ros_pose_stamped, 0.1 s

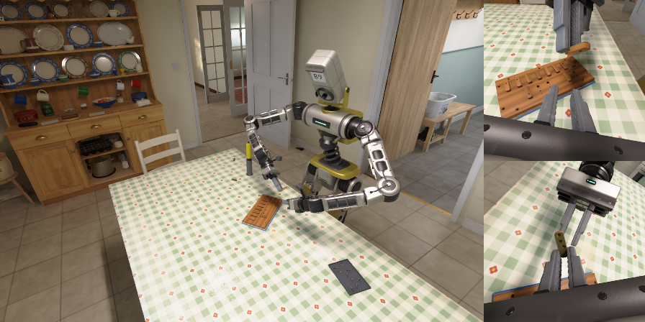R 399 25 167, 0 78 -63, 79 39 48, 11. L 405 86 126, 0 -89 -45, -98 10 -19, 19. Base. Camera 1137 885 936, -46 -76 -47, -84 54 -5
right_pose: {position: {x: 0.3994, y: 0.0251, z: 0.1675}, orientation: {x: -0.393, y: -0.812, z: -0.387, w: 0.189}}
right_gripper: {position: 0.0105}
left_pose: {position: {x: 0.4047, y: 0.0864, z: 0.1259}, orientation: {x: 0.534, y: -0.663, z: 0.407, w: 0.330}}
left_gripper: {position: 0.0193}
base: {forward: 0.0000, left: 0.0000, turn_left: 0.000}

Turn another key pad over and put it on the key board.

right_pose: {position: {x: 0.4187, y: 0.0619, z: 0.1861}, orientation: {x: -0.237, y: -0.839, z: -0.472, w: 0.132}}
right_gripper: {position: 0.0003}
left_pose: {position: {x: 0.4063, y: 0.1055, z: 0.1384}, orientation: {x: 0.606, y: -0.534, z: 0.389, w: 0.443}}
base: {forward: -0.0001, left: 0.0000, turn_left: 0.000}
